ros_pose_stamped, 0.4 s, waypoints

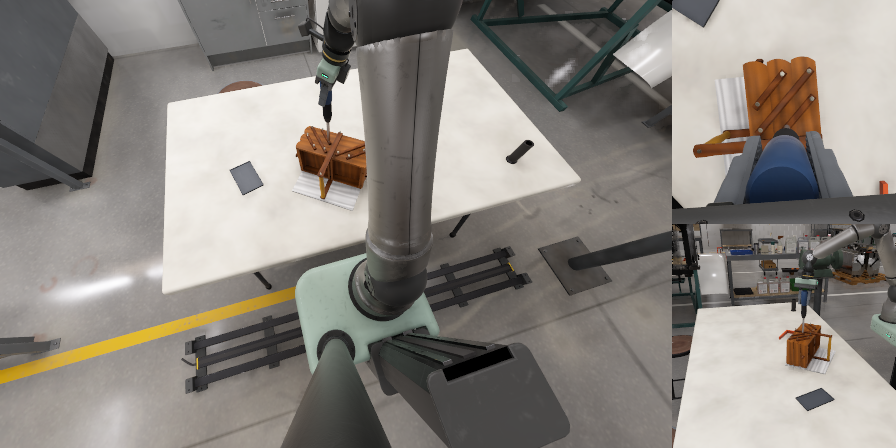R 594 -6 339, 16 21 -97, 80 -60 0, 34. Base. Camera -11 133 799, 39 -11 -91, -28 -96 0
pose: {position: {x: 0.5939, y: -0.0061, z: 0.3390}, orientation: {x: -0.887, y: -0.444, z: -0.118, w: 0.058}}
gripper: {position: 0.0341}
base: {forward: 0.0000, left: 0.0000, turn_left: 0.000}

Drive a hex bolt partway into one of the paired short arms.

pose: {position: {x: 0.5942, y: -0.0112, z: 0.3390}, orientation: {x: -0.886, y: -0.444, z: -0.119, w: 0.060}}
gripper: {position: 0.0243}
